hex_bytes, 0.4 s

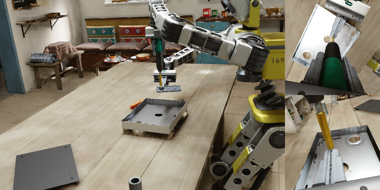R 57 496 1442, -24 29 -93, -97 0 25, 1. L 53 323 1429, 0 100 1, 99 0 -10, 32. Base. Camera 647, -3 34 94, 100 7 0

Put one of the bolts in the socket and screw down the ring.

800800800800800800FFB8027FB8007F17FCBC0FFF800800800
